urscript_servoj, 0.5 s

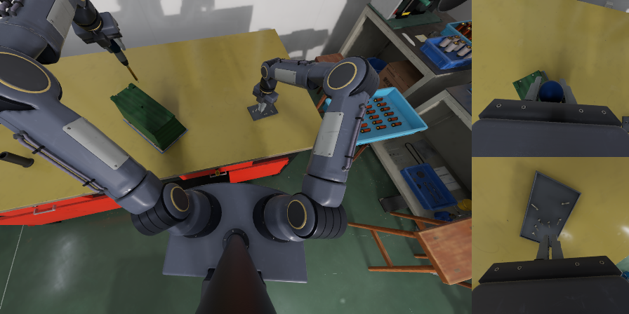R joints -1 60 17 69 -37 61 -110, 588 -100 816, -1 4 -100, -64 -77 -3, 5. L joints 24 29 14 57 -32 63 11, 610 477 1090, 44 19 -88, 38 -92 0, 35. Torso joints 480. Base. Camera 32 4 1469, 39 2 -92, 5 -100 0
servoj([-0.0101, 1.0537, 0.2891, 1.2107, -0.6445, 1.0584, -1.9139]) # right
rq_move(244) # right
servoj([0.4224, 0.5005, 0.2523, 1.0029, -0.5498, 1.0928, 0.1901]) # left
rq_move(173) # left
set_torso([0.480])
set_base([0.000, 0.000, 0.0000])

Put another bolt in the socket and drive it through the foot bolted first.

servoj([-0.0198, 1.1164, 0.2736, 1.1929, -0.7078, 1.0278, -2.0011]) # right
rq_move(238) # right
servoj([0.4854, 0.6228, 0.2358, 0.8242, -0.5224, 1.1020, 0.1056]) # left
rq_move(255) # left
set_base([0.000, 0.000, -0.0002])
